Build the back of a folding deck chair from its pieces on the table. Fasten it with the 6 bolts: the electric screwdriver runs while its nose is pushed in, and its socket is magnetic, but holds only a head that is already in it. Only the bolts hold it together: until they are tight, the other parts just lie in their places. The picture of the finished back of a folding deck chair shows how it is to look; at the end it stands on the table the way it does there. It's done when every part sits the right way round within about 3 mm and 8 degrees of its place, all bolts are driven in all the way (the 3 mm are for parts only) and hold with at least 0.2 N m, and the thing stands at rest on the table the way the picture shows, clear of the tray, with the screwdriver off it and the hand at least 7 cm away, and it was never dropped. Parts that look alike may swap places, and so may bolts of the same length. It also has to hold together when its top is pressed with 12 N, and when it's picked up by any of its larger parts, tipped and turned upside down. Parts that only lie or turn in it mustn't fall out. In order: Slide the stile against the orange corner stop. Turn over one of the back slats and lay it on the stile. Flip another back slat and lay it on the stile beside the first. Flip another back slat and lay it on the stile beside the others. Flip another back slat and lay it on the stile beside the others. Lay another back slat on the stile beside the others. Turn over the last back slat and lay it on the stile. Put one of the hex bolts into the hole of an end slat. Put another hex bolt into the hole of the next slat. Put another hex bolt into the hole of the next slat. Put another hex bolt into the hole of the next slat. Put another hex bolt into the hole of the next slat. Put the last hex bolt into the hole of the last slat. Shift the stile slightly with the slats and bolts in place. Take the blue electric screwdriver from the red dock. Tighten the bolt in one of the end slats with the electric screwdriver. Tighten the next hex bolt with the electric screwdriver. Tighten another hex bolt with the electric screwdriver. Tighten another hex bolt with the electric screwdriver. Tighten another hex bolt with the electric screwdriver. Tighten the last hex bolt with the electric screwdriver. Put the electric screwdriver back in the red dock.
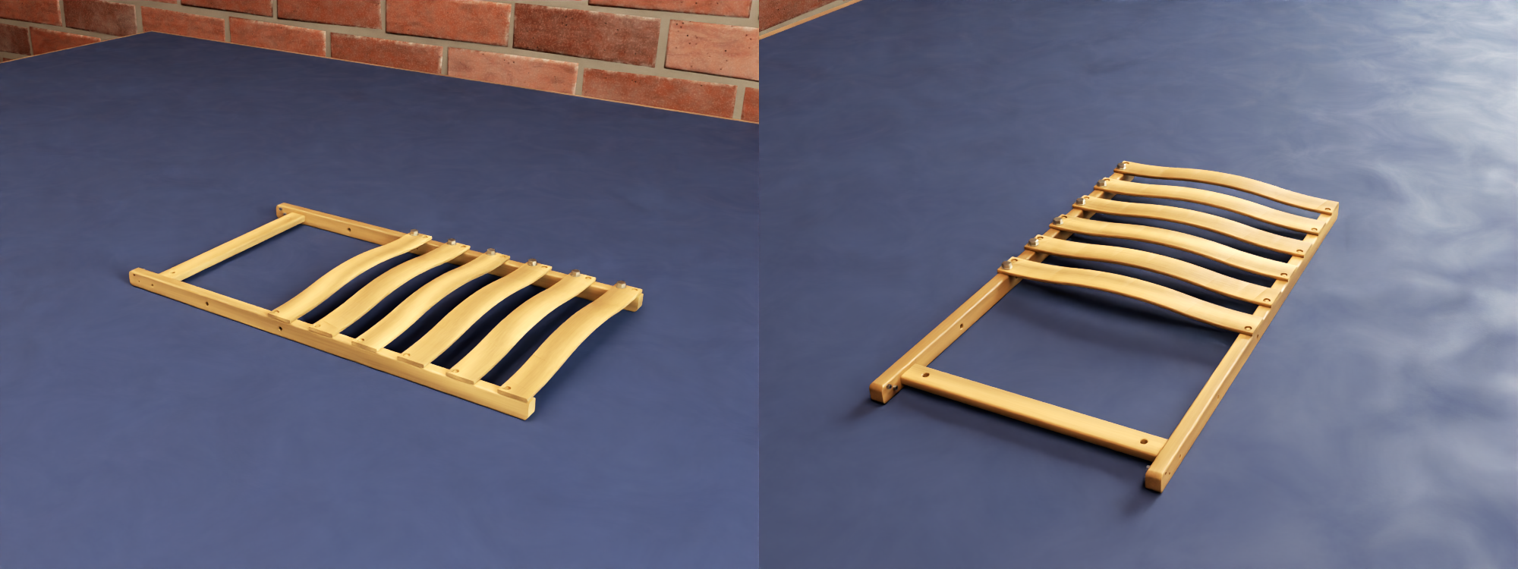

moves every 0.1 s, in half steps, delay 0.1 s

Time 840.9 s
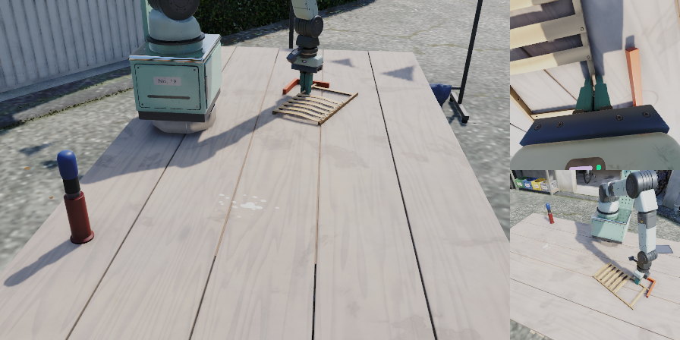C529 R543659677500600499415500552007e516528653

hold
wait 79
R501498504500498500516
hold
hold
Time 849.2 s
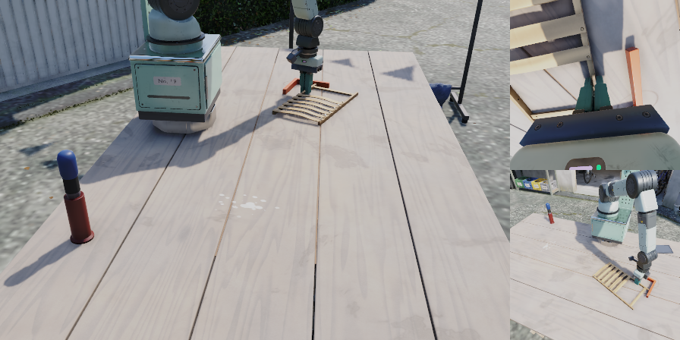C529 R543659677500600499415500552009e516528653

hold
hold
R500490497503502500500
R500472494504504501500
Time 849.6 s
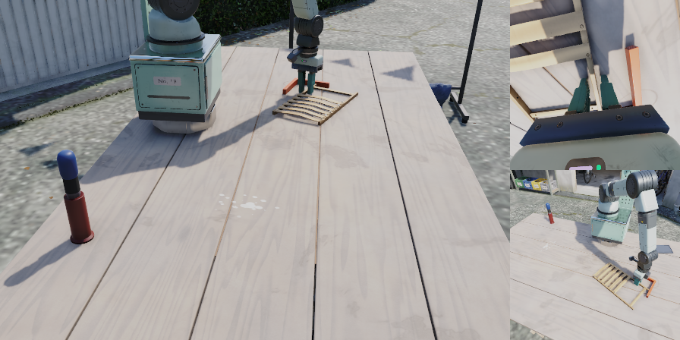C529 R543659677500600499414500552023e516528653

R493454479506512503500
R480448455511522506540
R469452432516528507540
R461458420517530508540
